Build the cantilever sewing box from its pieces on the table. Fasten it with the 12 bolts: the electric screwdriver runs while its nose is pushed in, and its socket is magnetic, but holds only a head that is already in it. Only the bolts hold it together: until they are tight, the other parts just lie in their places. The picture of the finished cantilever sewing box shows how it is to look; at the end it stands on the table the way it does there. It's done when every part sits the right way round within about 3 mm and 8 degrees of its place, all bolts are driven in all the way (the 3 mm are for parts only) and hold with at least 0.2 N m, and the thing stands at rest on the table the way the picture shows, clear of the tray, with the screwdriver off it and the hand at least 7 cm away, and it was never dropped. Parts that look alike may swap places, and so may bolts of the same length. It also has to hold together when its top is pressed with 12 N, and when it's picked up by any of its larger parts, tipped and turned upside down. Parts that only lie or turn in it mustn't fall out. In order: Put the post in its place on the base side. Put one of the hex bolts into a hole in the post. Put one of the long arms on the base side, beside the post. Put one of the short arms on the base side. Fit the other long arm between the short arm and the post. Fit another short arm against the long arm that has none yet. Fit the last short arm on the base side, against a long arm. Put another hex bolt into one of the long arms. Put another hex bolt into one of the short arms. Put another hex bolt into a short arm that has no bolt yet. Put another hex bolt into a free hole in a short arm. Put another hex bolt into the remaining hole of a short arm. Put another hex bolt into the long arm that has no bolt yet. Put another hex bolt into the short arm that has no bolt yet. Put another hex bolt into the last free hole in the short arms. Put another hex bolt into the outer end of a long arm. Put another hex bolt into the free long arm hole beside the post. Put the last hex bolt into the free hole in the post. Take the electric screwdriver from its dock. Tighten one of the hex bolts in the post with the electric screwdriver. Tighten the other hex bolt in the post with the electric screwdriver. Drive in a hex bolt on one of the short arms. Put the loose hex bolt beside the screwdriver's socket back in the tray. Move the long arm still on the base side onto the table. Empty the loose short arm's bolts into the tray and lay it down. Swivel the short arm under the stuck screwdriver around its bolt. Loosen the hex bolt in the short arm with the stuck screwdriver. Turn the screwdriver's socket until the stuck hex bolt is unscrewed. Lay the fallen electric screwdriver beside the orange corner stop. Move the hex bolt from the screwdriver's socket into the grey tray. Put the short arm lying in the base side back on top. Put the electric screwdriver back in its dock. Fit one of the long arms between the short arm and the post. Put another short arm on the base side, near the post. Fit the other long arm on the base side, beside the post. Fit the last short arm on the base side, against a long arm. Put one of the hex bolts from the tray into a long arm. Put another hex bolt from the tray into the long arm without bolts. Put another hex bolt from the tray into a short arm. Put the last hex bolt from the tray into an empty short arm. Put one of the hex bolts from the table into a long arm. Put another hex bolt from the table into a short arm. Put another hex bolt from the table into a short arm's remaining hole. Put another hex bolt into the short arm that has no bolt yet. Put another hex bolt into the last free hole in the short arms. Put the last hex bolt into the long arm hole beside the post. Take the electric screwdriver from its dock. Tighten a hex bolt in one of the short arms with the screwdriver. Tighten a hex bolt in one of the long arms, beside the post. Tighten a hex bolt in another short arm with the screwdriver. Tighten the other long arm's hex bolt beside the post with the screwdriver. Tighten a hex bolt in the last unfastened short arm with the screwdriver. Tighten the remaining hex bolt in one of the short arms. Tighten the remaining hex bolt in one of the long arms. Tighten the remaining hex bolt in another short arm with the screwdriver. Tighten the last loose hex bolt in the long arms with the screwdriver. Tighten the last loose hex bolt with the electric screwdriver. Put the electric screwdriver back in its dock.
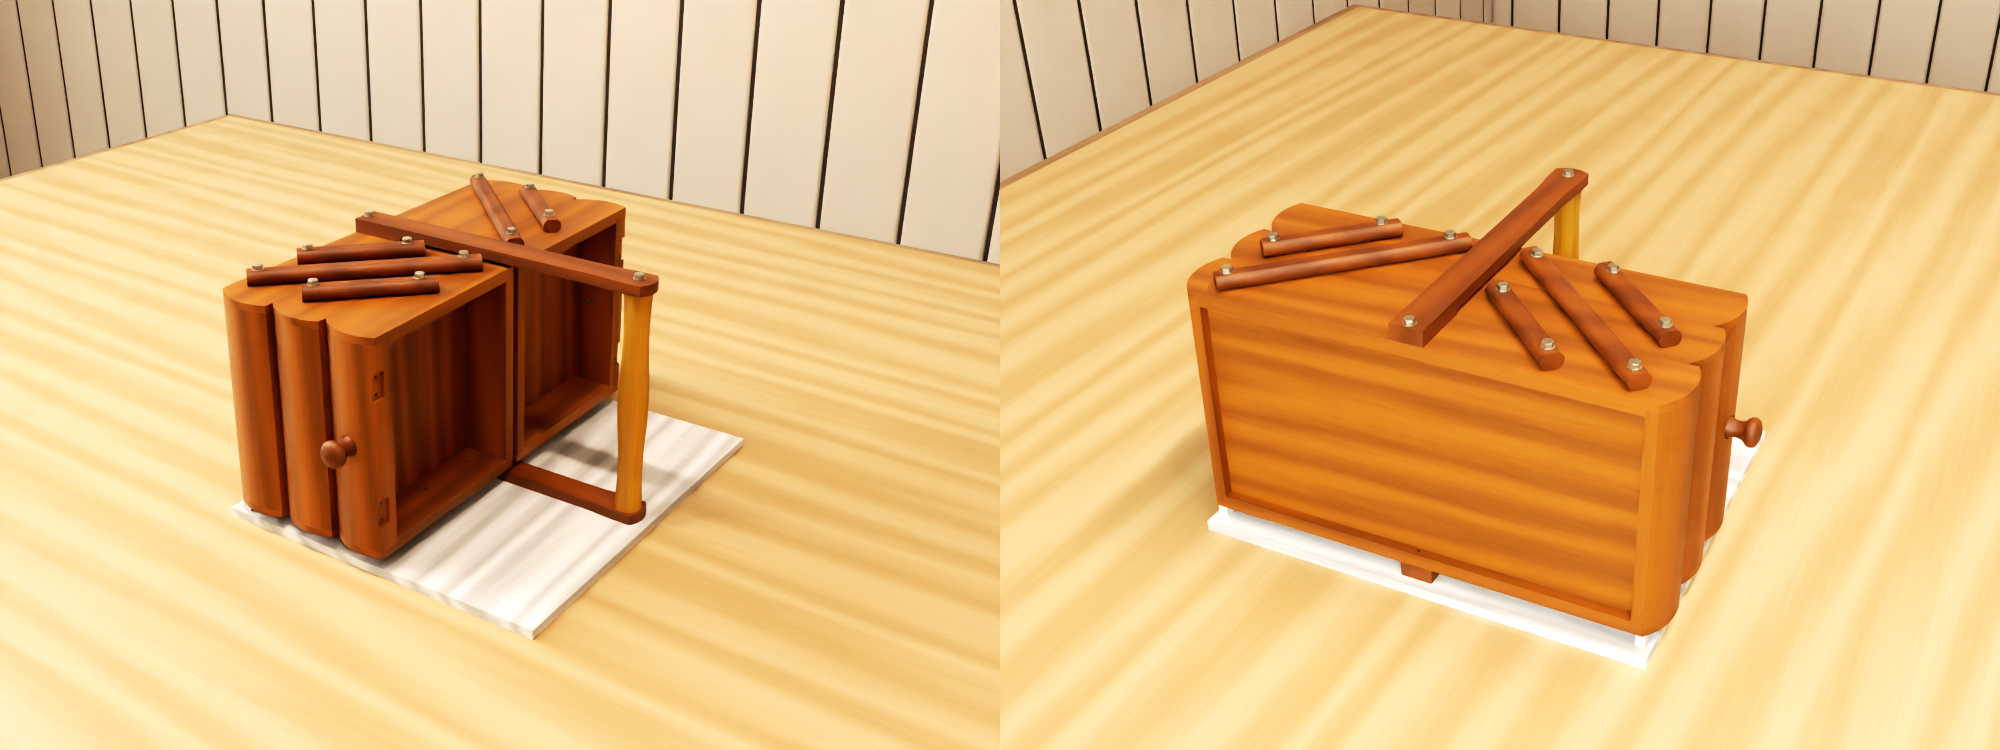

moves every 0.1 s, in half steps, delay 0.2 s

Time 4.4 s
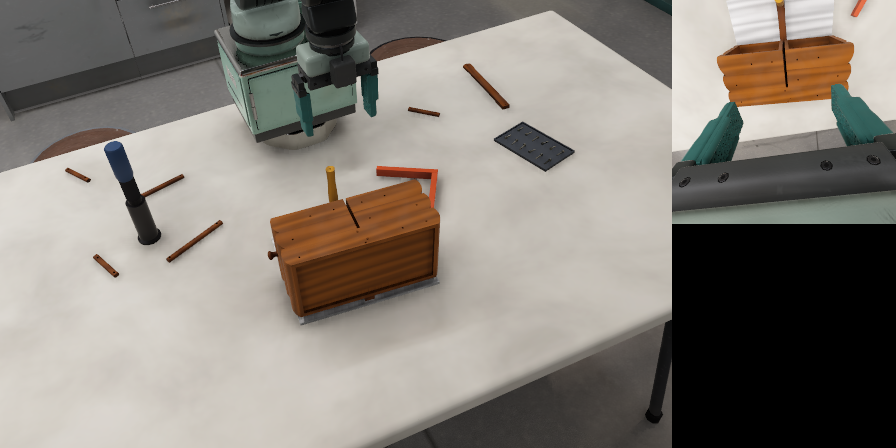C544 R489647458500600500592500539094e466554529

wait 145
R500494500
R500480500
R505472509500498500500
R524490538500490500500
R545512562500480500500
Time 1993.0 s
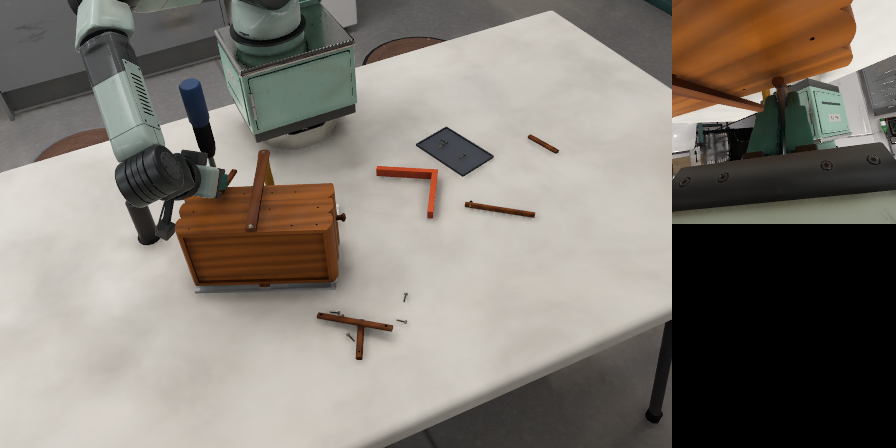C544 R433685472515567573402498521010e403605497

R507500502497496497514
R506500503499500496512
hold
hold
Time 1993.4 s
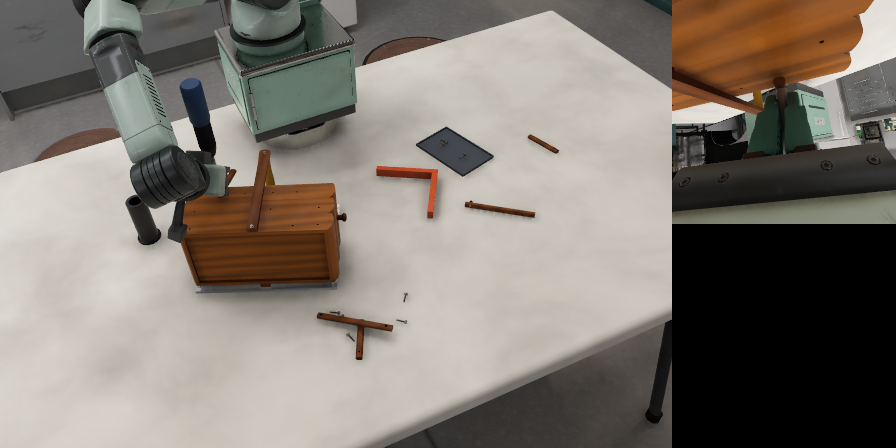C544 R433685472510568573401499515012e404605496

hold
hold
R501500499500510500500
R501500499500524500500
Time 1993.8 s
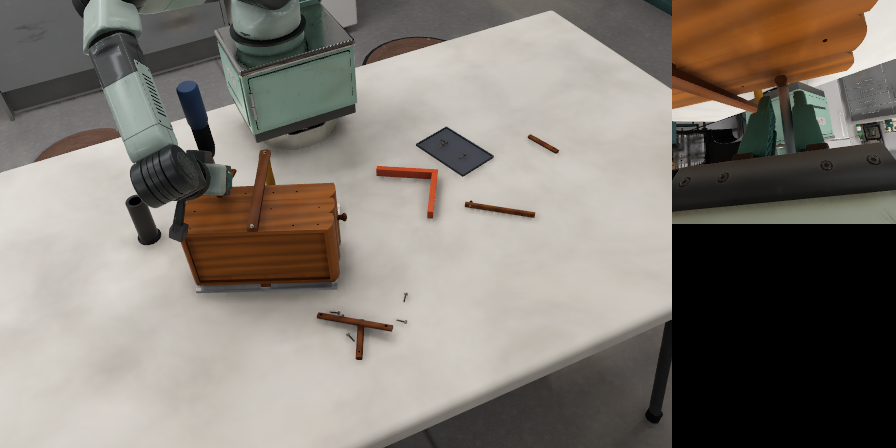C544 R433685472511568573401500515022e403605497

R500500500500534500500
R499500501500538500500
R500500500500538500500
R500500500500538500500
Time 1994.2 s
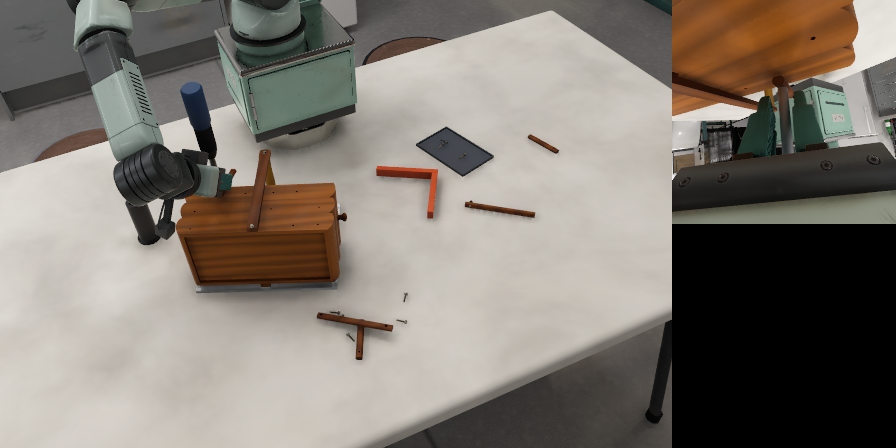C544 R433685472527568568407500537022e399604500

R500500500500536500500
R500500500500538500500
R501500499500538500500
R500500500499536499500
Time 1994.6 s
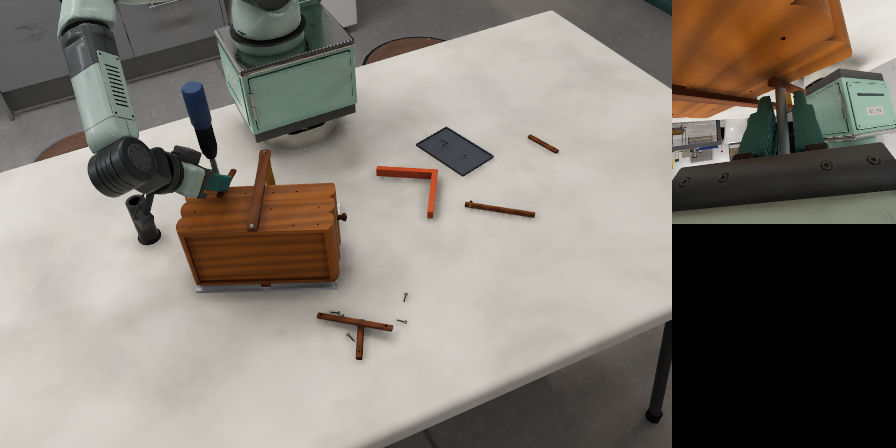C544 R433685472545568558421500562022e393602506

R500500500499538499500
R500500500500538500500
R499500499500538500500
R499498499500536500500
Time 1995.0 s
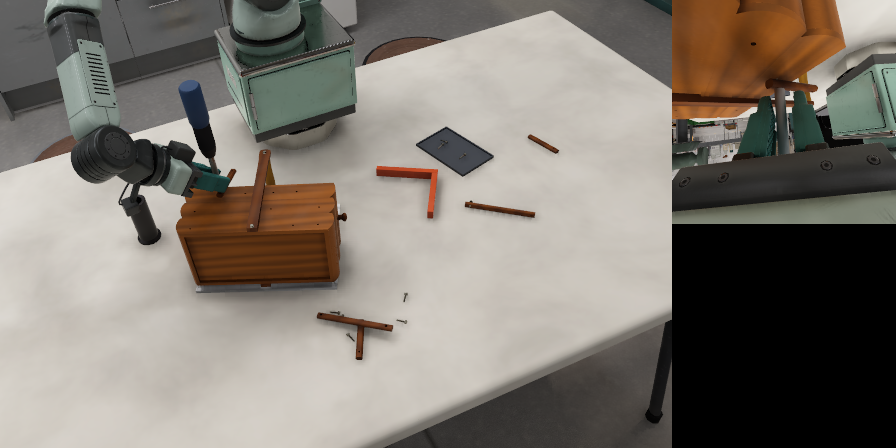C544 R434685472560568543442500582022e387599513

R500498500500536500500
R500500500500536500500
R499500501500538500500
R500500500500538500500
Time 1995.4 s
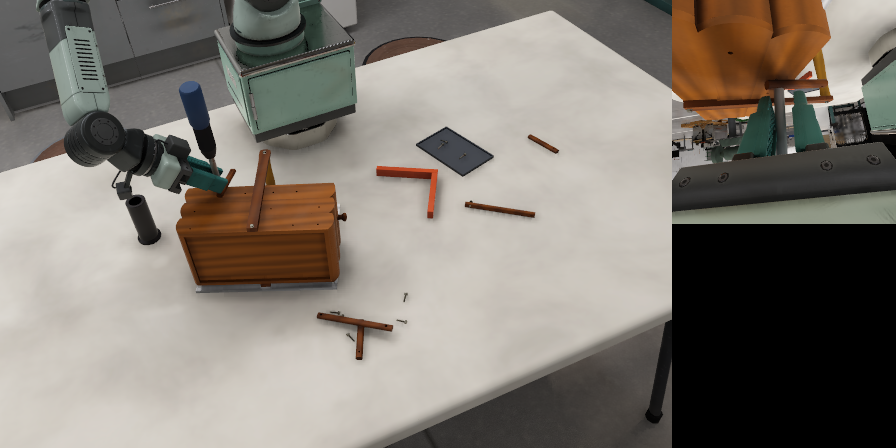C544 R433685472569568525467500594022e383595521

R500500500500536500500
R500500500499536501500
R500500500500538500500
R500498500500538500500
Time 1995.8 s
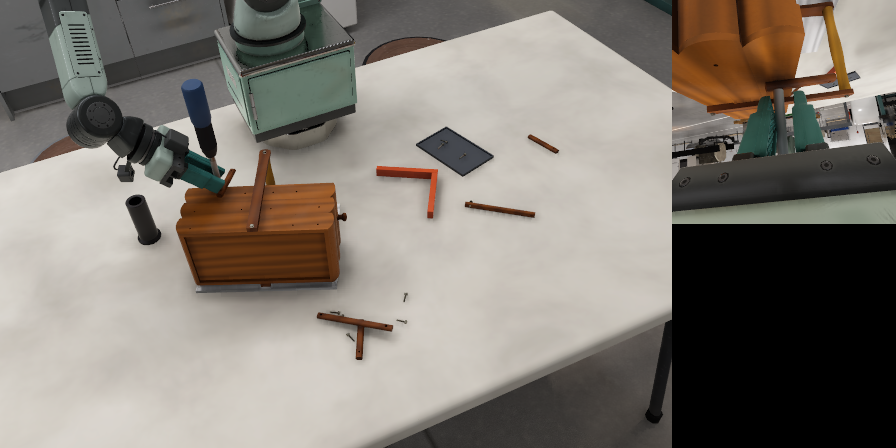C544 R433685472573568504495500600022e380591529

R499498501500538500500
R500500503500536500500
R501500501500536500500
R501500501500536500500
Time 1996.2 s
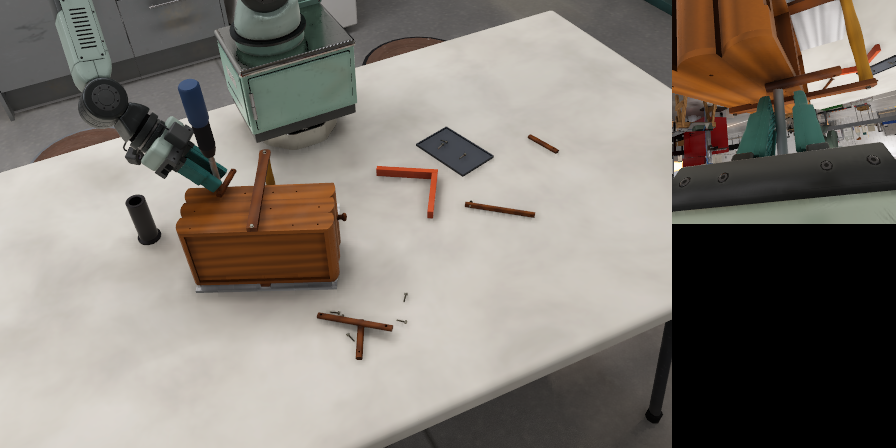C544 R433685471571568483523499597023e378588538

R499500501500536500500
R500500500500536500500
R501500501500528500500
hold
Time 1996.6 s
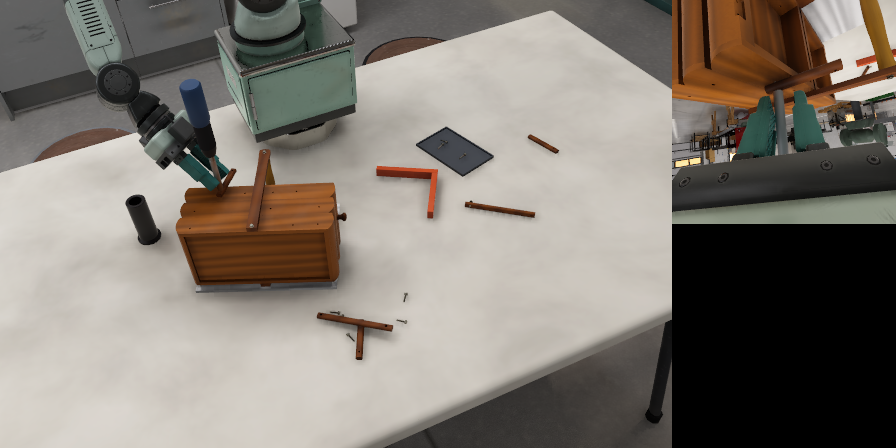C544 R433685471564568464550499587022e376586546

R500500500499502499500
R500500500
hold
Re506492495
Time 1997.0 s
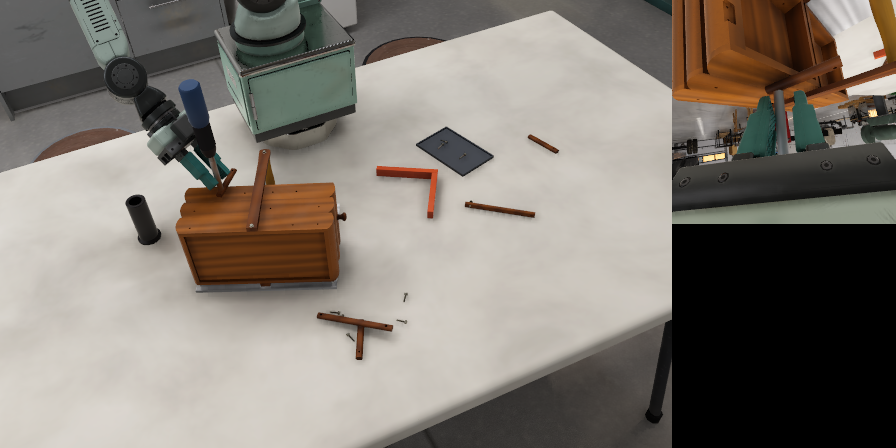C544 R433685472562568460555500584022e375587548

hold
hold
hold
hold
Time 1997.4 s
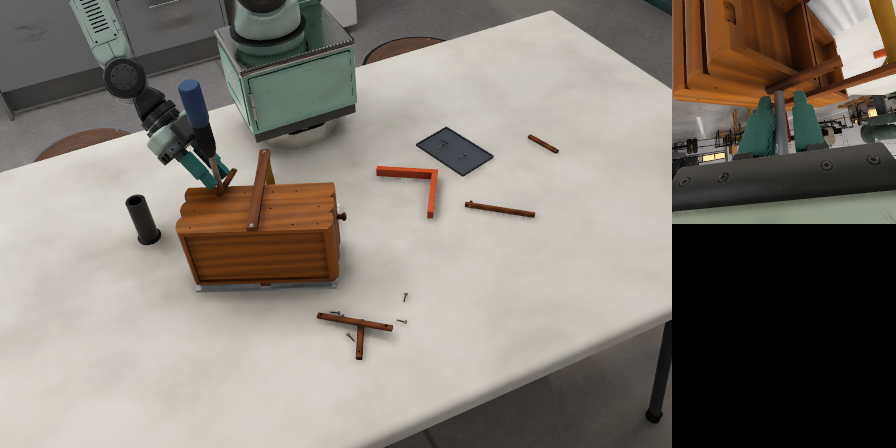C544 R433685472562568460555500584022e376586547

hold
hold
hold
hold
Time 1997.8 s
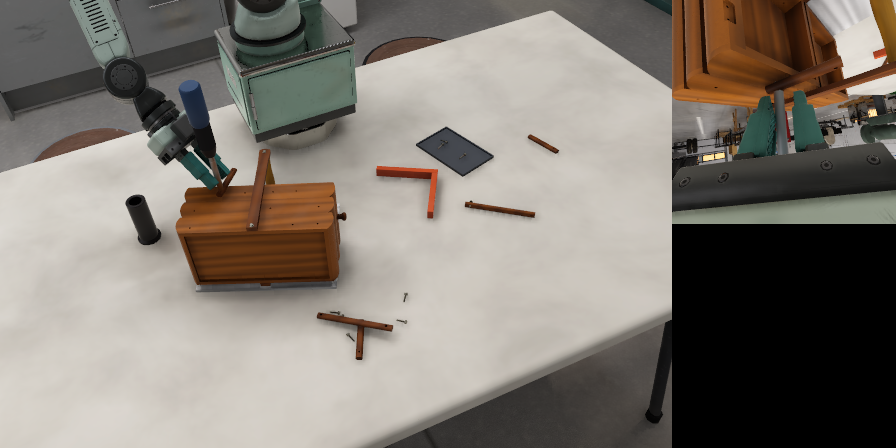C544 R433685472562568460555500584022e376586547

hold
hold
hold
hold
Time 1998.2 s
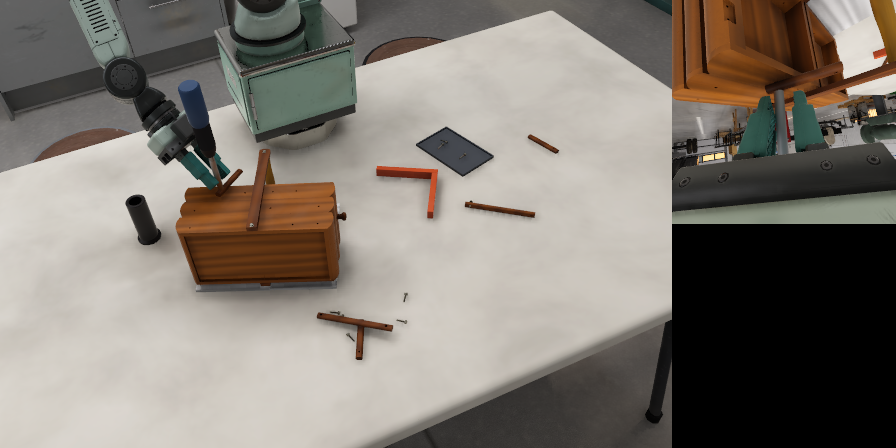C544 R433685472562568460555500584022e376586547

hold
hold
hold
hold
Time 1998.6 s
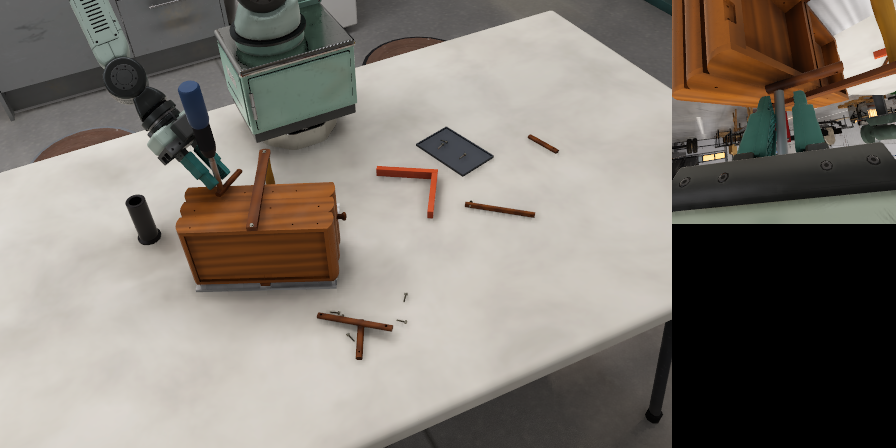C544 R433685472562568460555500584022e376586547

hold
hold
hold
hold
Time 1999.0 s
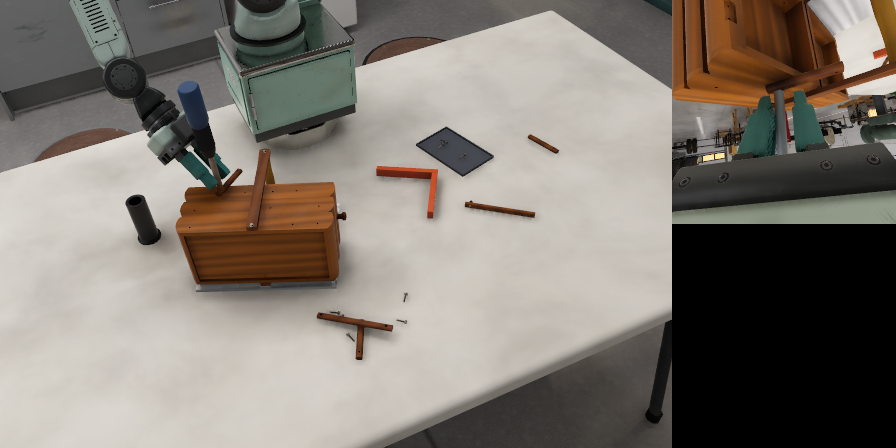C544 R433685472562568460555500584022e376586547

hold
hold
hold
hold
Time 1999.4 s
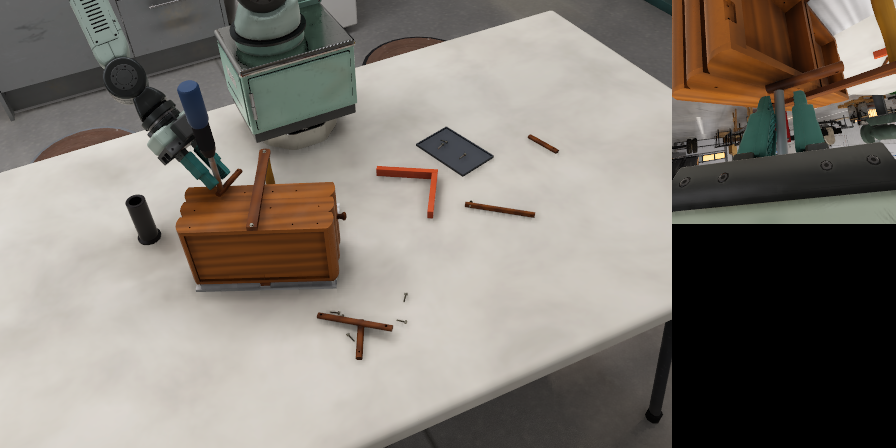C544 R433685472562568460555500584022e376586547

hold
hold
R499500499
R496500493
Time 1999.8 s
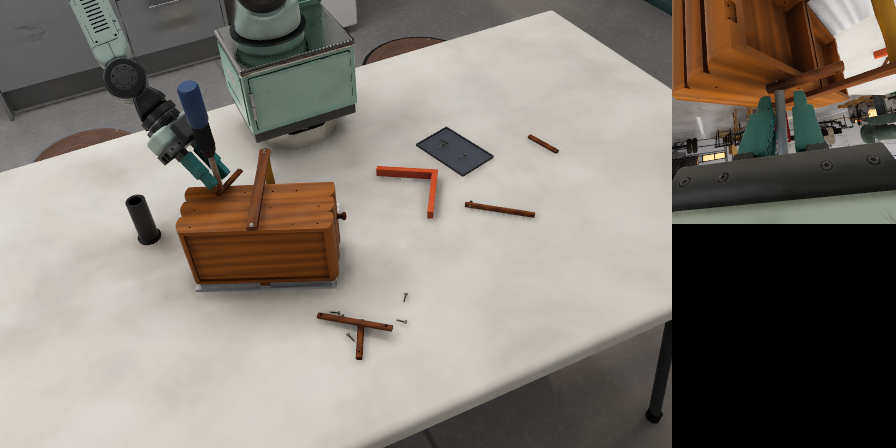C544 R433685472562568460554500584022e376586547

R496500493
R499500496
hold
hold
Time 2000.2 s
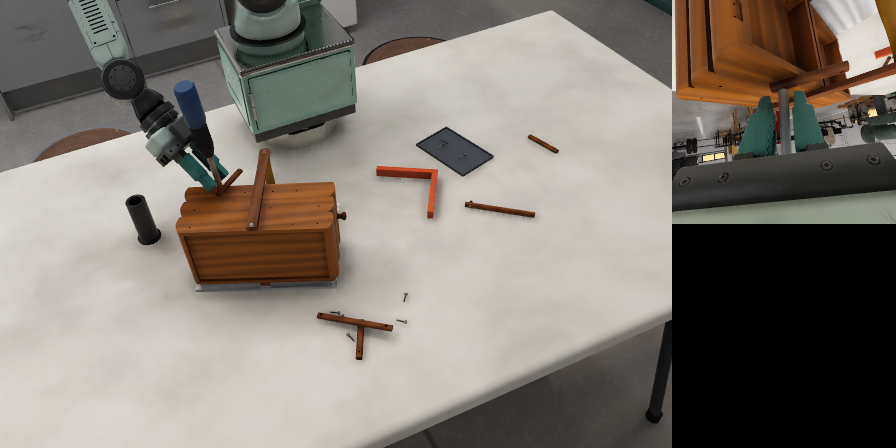C544 R433685470562568460554500584022e376586546

hold
hold
hold
R500500500500500500478
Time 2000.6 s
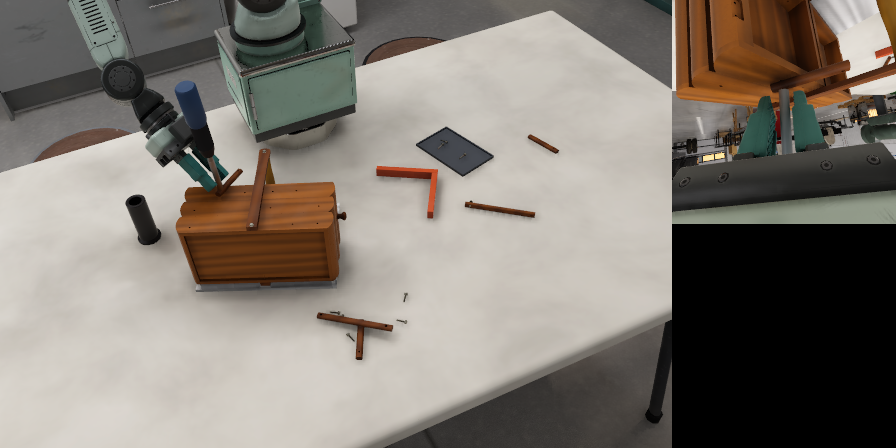C544 R433685470562568460554500584022e376586546

hold
hold
hold
hold
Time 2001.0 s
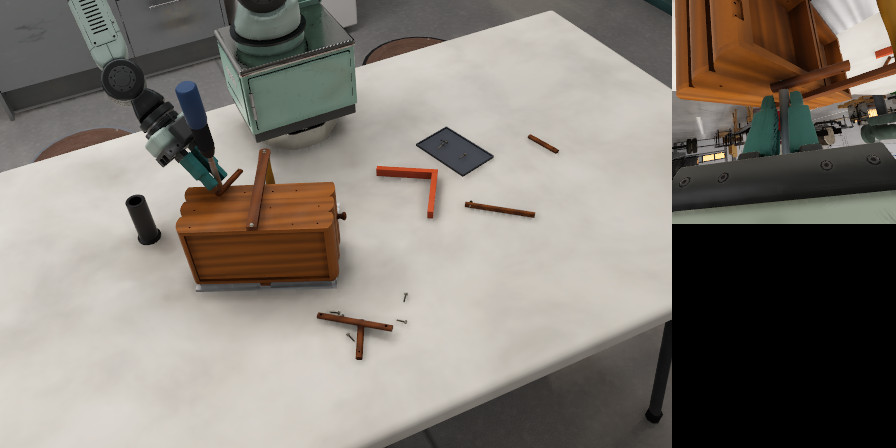C544 R433685471562568461554499584011e376586546

hold
R500498500497498503500
R500498500497484503500
R503498500497468503500
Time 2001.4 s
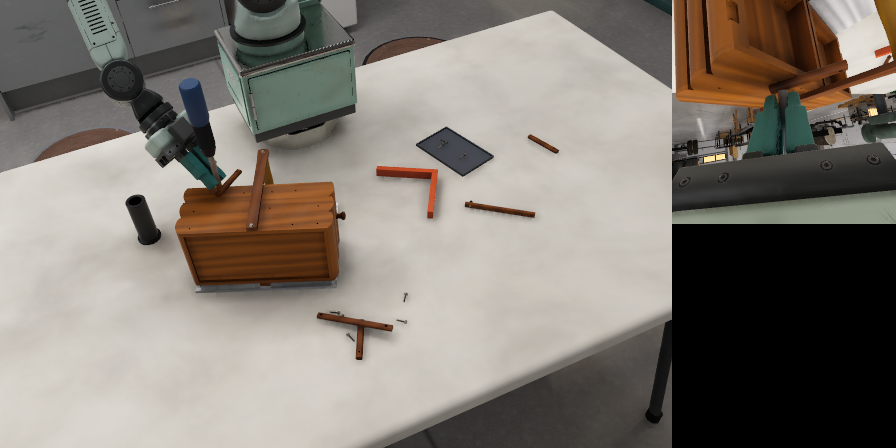C544 R432685470562568461554498584010e376586546

R503498500497462500500
R503500500497462500500
R503500500496462501500
R504500499496462501500
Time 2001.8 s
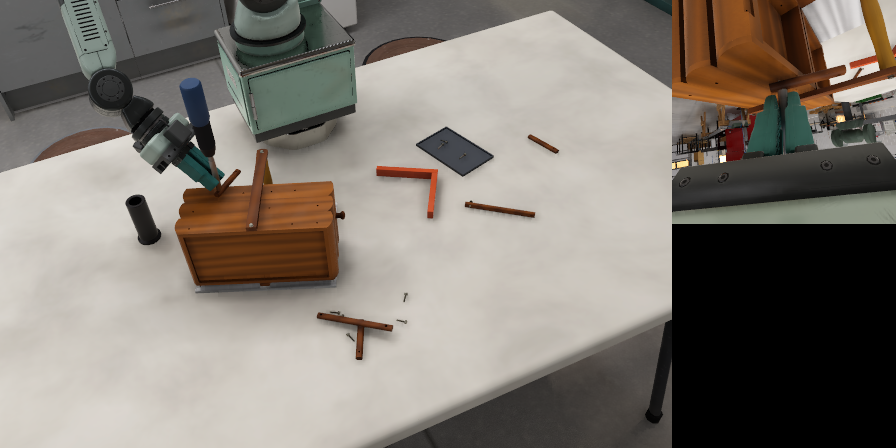C544 R432685470570568478531498595010e378587539

R506500500497464500500
R506500500497464500500
R504500502497460500500
R504500499494462500500
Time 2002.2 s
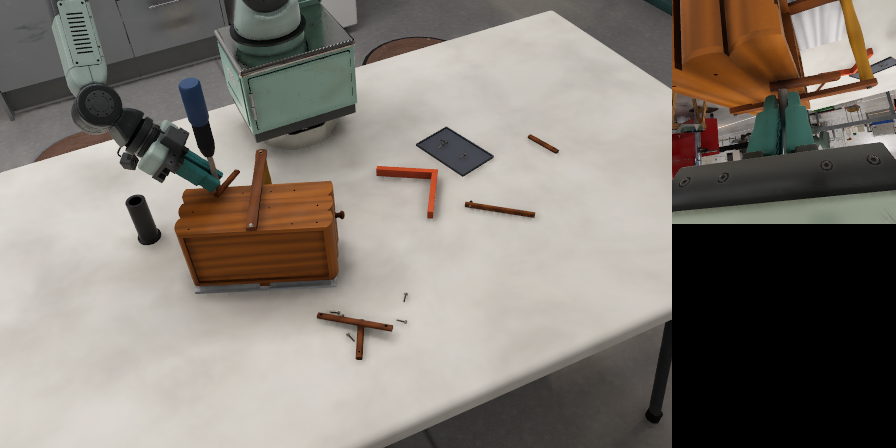C544 R432685471574568498504498600010e381590531

R504500499494462500500
R506500500497462500500
R506500500496462498500
R504500502496460498500
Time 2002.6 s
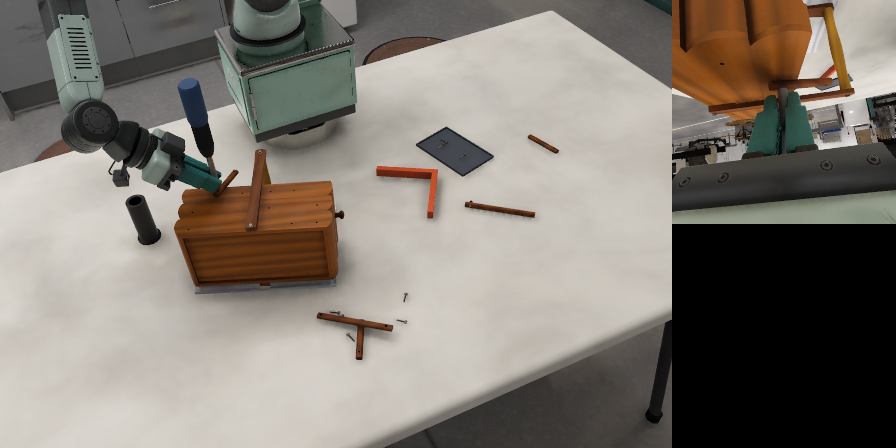C544 R432685470571568519476498597011e383594522

R504500502496462498500
R504500502496462498500
R504500502497460497500
R503502500497462497500
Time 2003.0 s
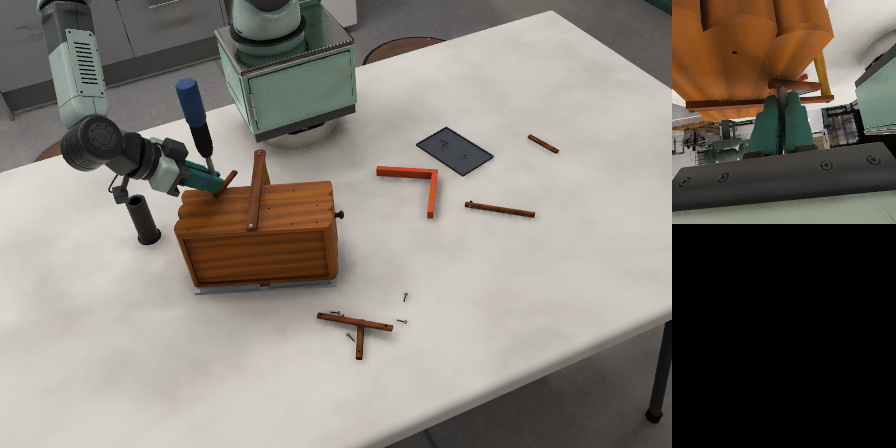C544 R432685471563568538449498586010e387598514

R503502500497462497500
R503502500494462497500
R504500499496462496500
R504500499497464497500
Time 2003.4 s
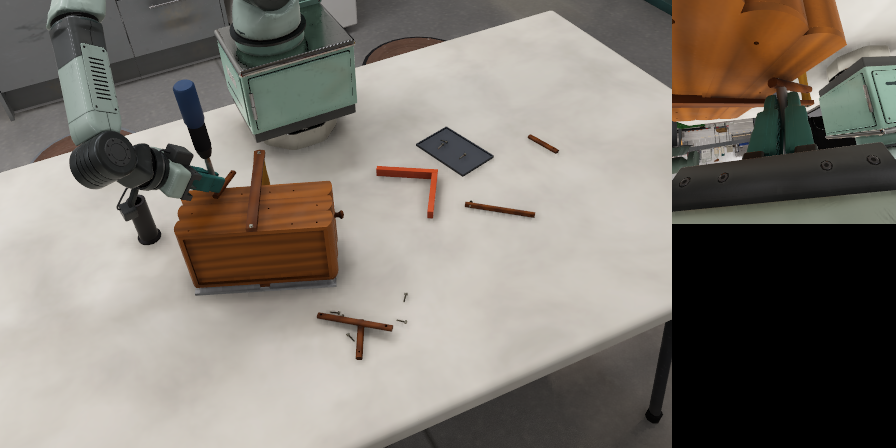C544 R432685471549568555427498568010e393601507

R506500500497462497500
R506500500497462497500
R506500500497460497500
R506502503497462494500
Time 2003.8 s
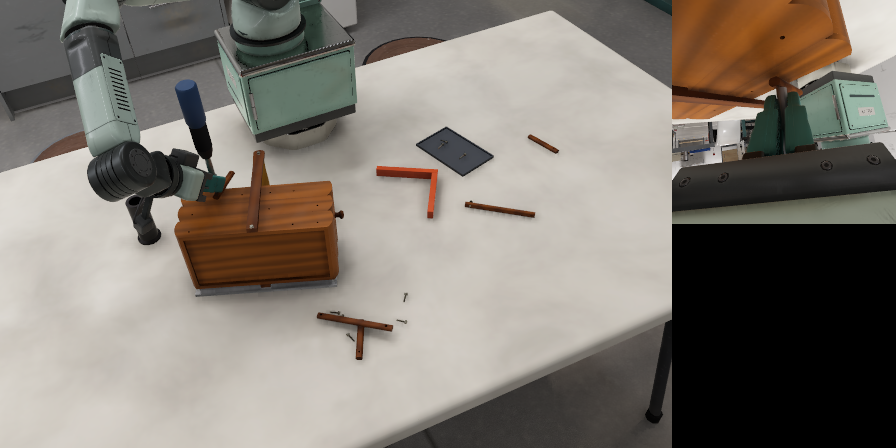C544 R432685470532568566411498545010e399604500

R507502502499462496500
R506502503499466496500
R506500503499478496500
R506500503499492496515
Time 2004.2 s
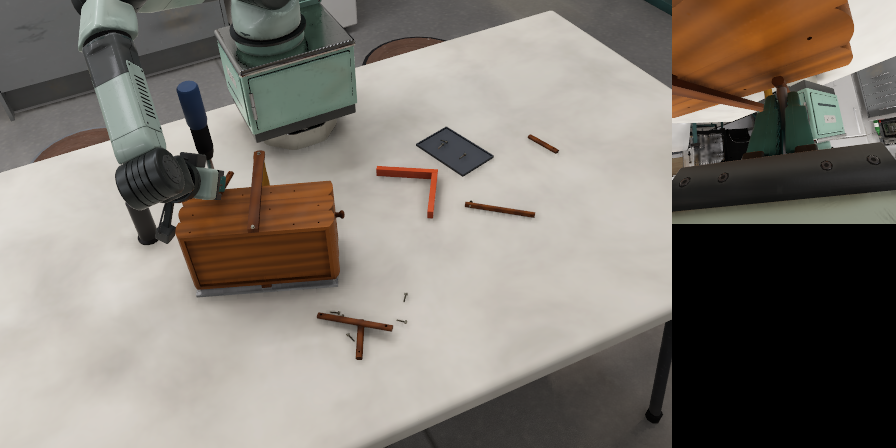C544 R432685470513568572402499519010e405605496

R506500503499498499512
hold
hold
R499500499499504499500
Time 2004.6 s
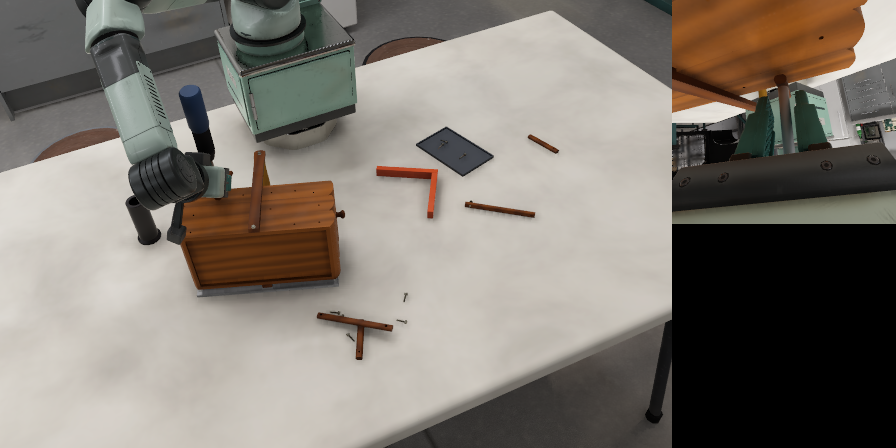C544 R433685471511568573401499515025e405604496

R500500500499516499500
R500500500500530500500
R500500500501536499500
R500500500500538500500
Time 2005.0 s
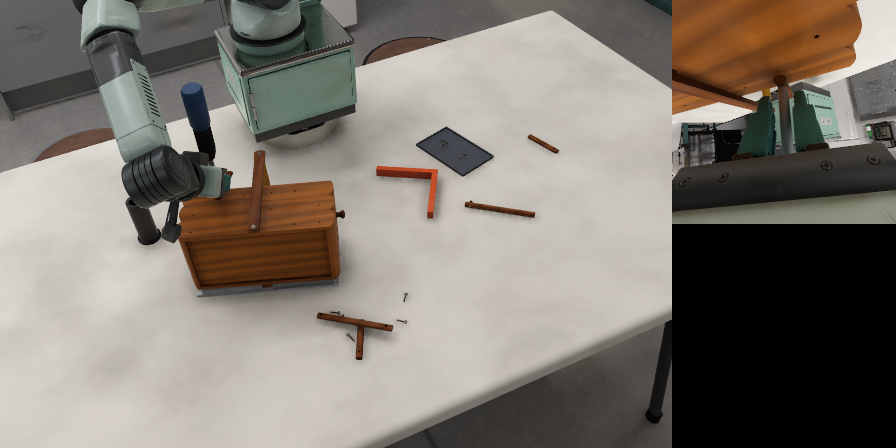C544 R433685471520568571404500527022e403604498

R500500500500538500500
R500500500500538500500
R500500500499536499500
R500500500499536499500
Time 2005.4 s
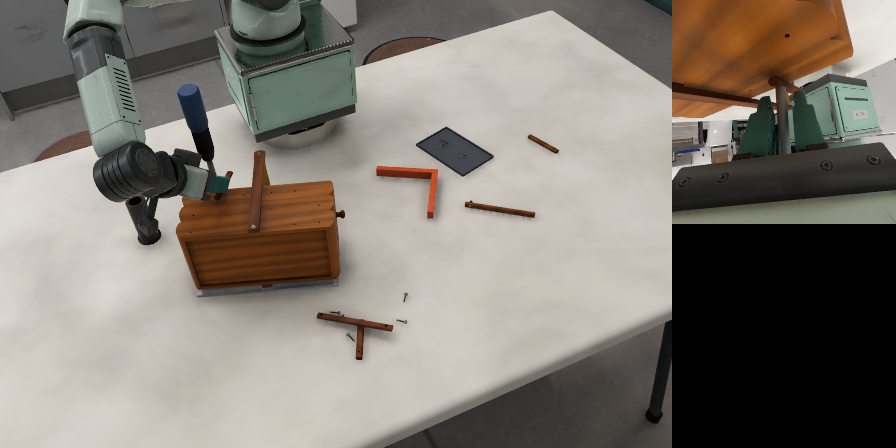C544 R433685471539568562415500553022e397603503

R500500500500538500500
R500500500500538500500
R500500500500536500500
R500500500500536500500
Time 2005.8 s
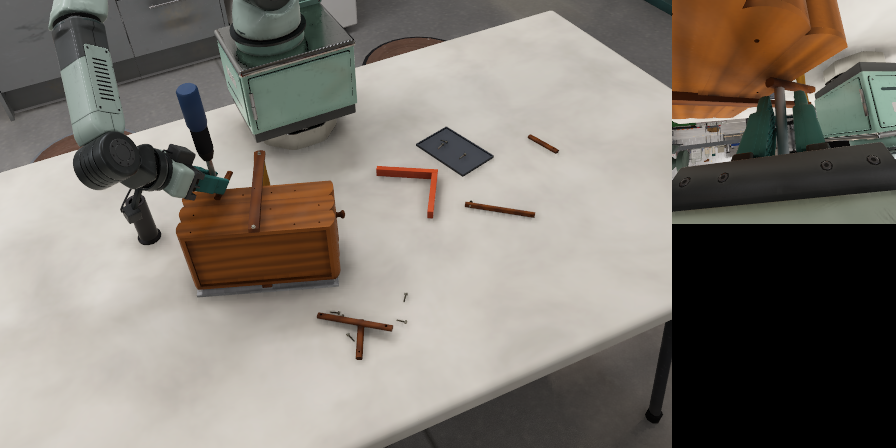C544 R433685470555568548434500575023e391600509

R500498500500538500500
R500498500500538500500
R500500500500536500500
R499500501500536500500
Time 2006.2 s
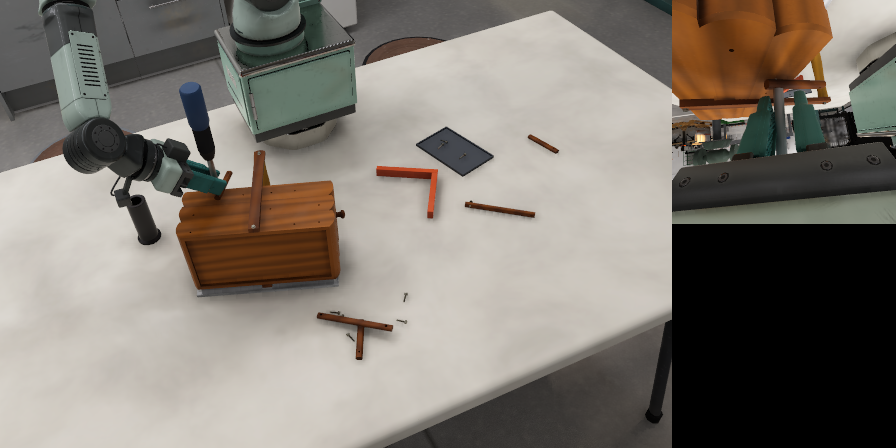C544 R433685470566568531458500591023e386596517

R499500501500536500500
R499500501500538500500
R500500500499536499500
R501500501499536499500
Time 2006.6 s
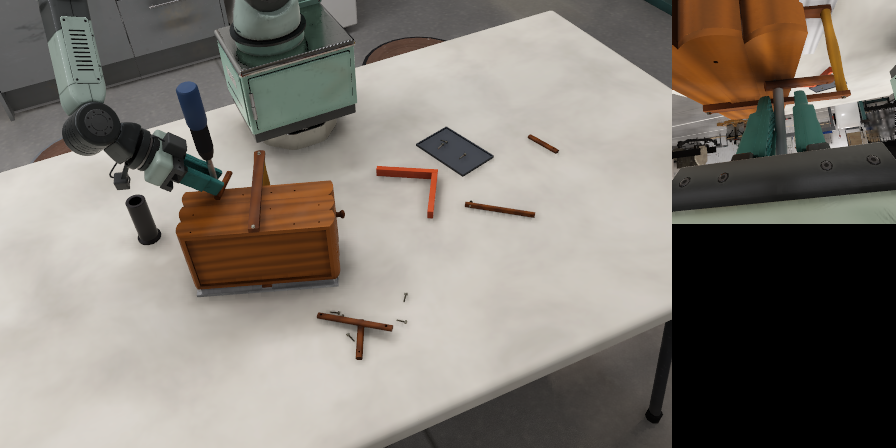C544 R433685470572568511485500599023e382592525

R500500503500536500500
R499500501500536500500
R500498503500534500500
R500498503500536500500
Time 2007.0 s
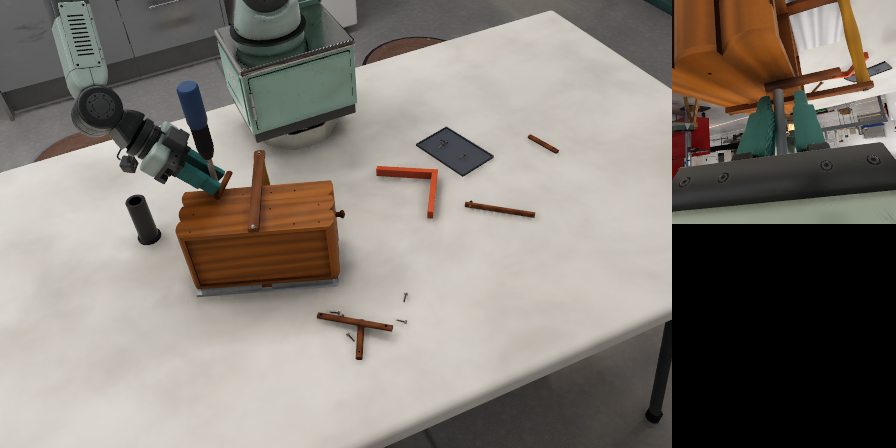C544 R433685470573568490513500599023e380588534

R500500503500536500500
R501500501500536500500
R501500501500536500500
R501500501500532500500
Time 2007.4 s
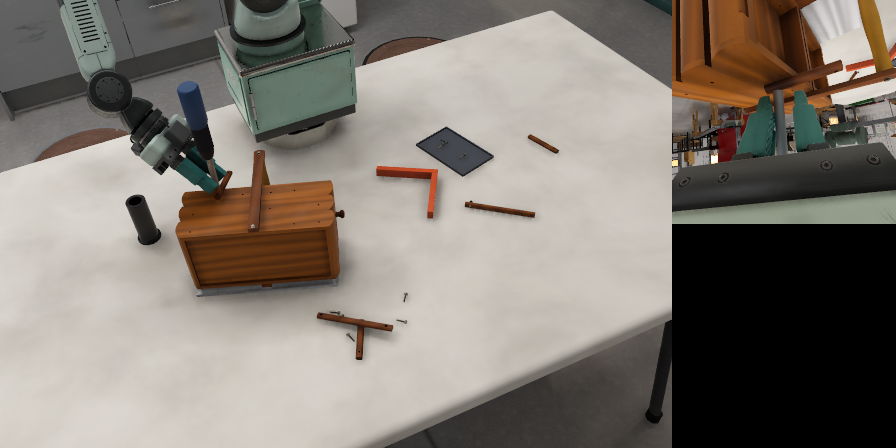C544 R432685470567568470541500591023e378586542

R501500501500520500500
hold
R501498501
hold
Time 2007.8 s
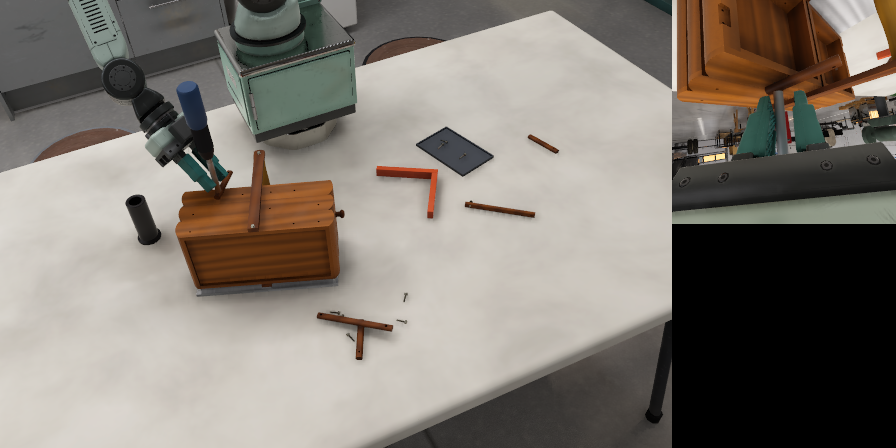C544 R432685470561568460555500583023e376586546

hold
hold
hold
hold
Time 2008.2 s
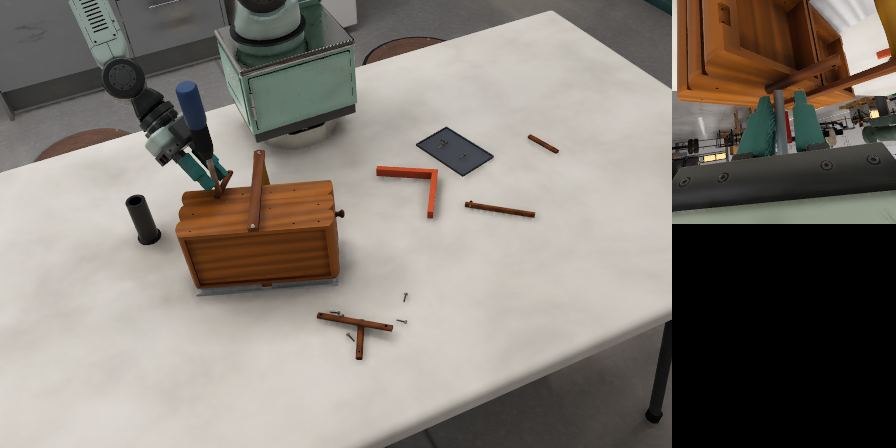C544 R432685470561568460555500584023e376586546

hold
hold
hold
hold
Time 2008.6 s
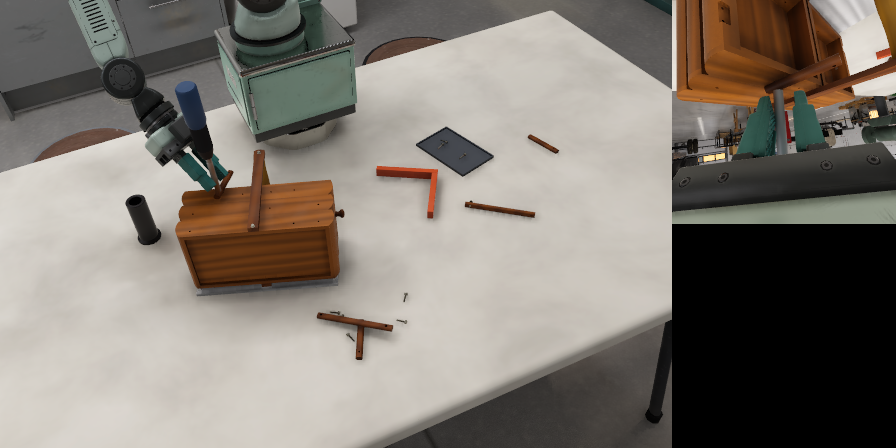C544 R432685470561568460555500584023e376586546

hold
hold
hold
hold
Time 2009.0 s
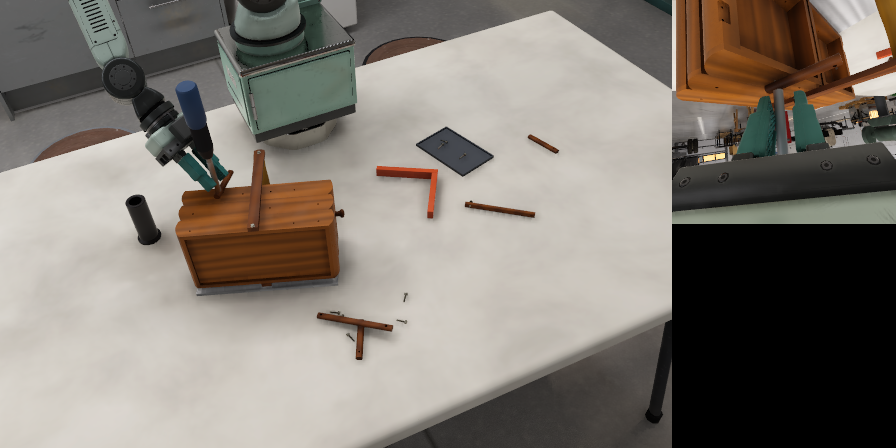C544 R432685470561568460555500584023e376586547

hold
hold
hold
hold
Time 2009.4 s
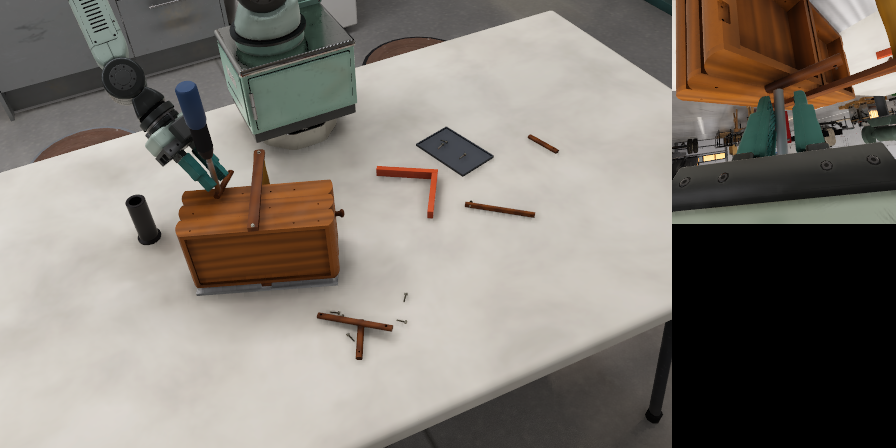C544 R432685470561568460555500584023e376586546

hold
hold
hold
hold
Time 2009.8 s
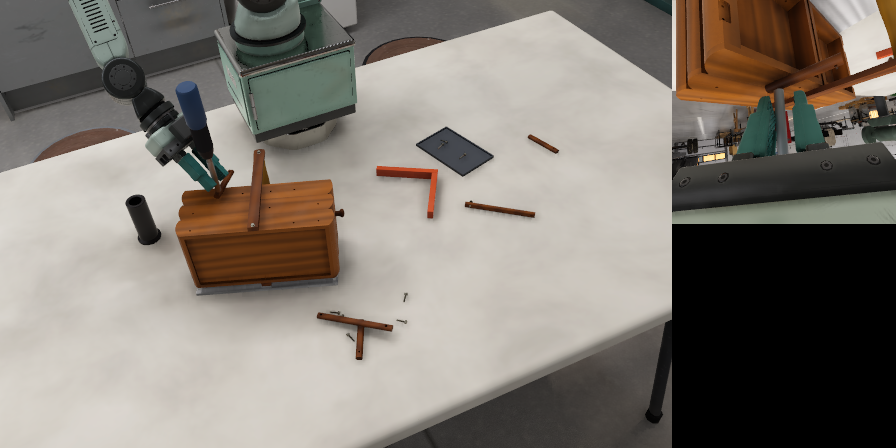C544 R433685470561568460555500584022e376586546

hold
hold
hold
hold
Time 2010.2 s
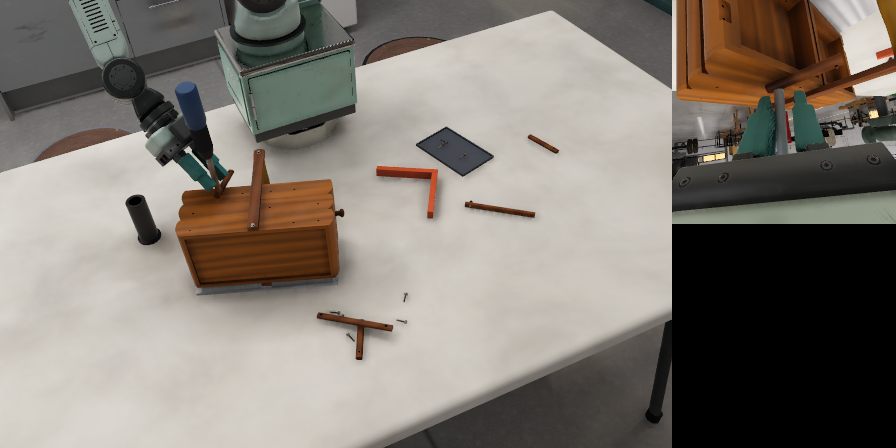C544 R433685470561568460555500584022e376586546

hold
hold
hold
R497500497
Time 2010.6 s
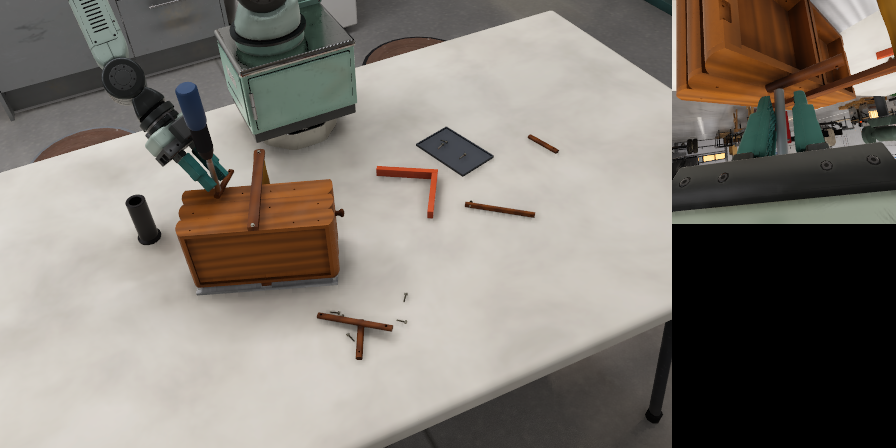C544 R432685470561568460555500584022e376586546

R493500490
R493500490
hold
hold
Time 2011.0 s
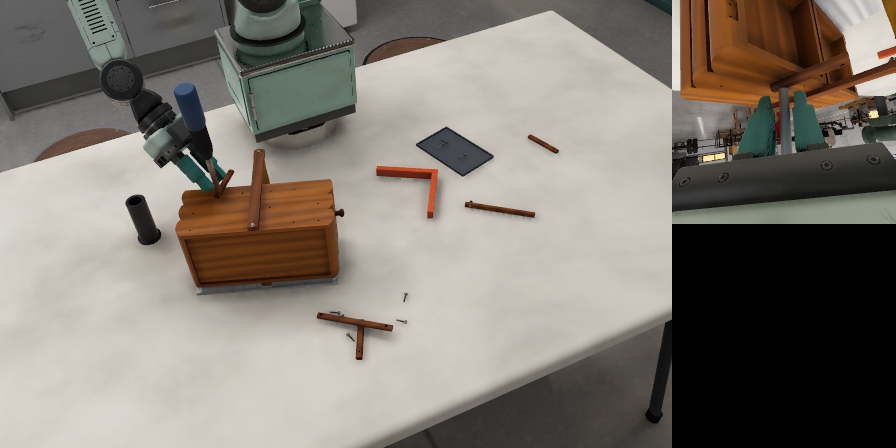C544 R432685469561568460555500584022e376586546

hold
hold
hold
hold
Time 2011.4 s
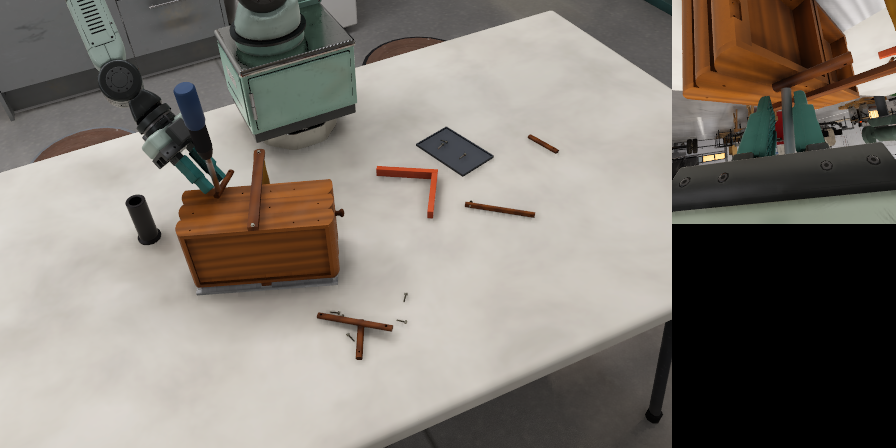C544 R431685469561568460555500584022e376586545

hold
hold
hold
hold
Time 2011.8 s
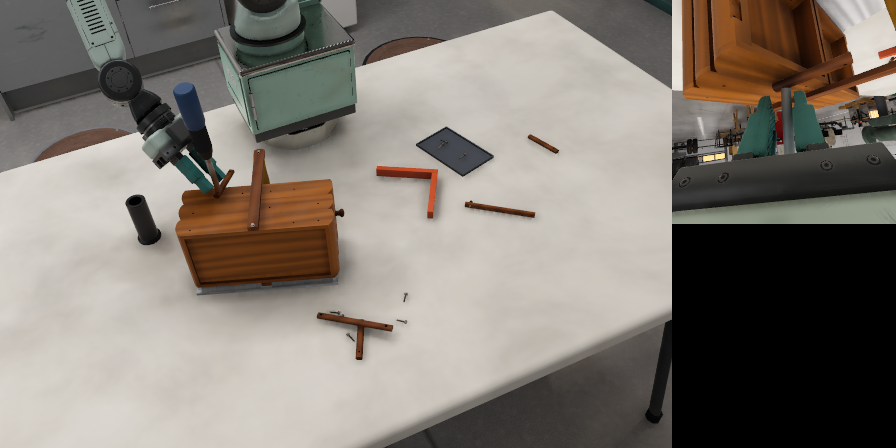C544 R431685469561568460555500584022e376586546

hold
hold
hold
hold
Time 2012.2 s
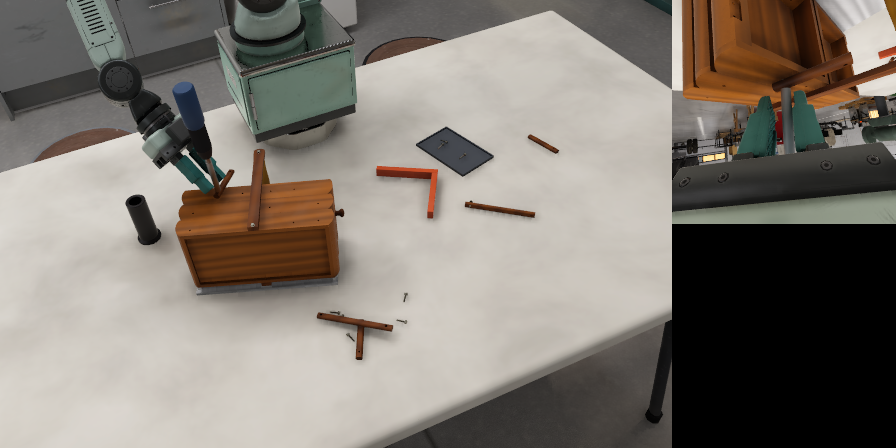C544 R431685469561568460555500584022e376586546

hold
hold
hold
hold
